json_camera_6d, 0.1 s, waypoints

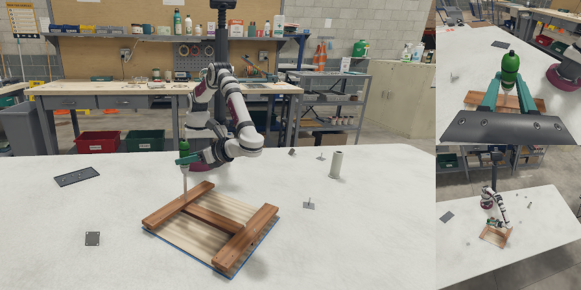R -106 44 804, -78 19 60, 53 -29 79, 31. Camera 1278, 2 -93 -36
{"arm": {"position": [-0.106, 0.044, 0.804], "rotation": [-0.325, -0.937, -0.128, 0.535, -0.294, 0.792], "gripper": 0.031}}

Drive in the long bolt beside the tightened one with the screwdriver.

{"arm": {"position": [-0.106, 0.049, 0.806], "rotation": [-0.327, -0.936, -0.128, 0.535, -0.295, 0.792], "gripper": 0.000}}
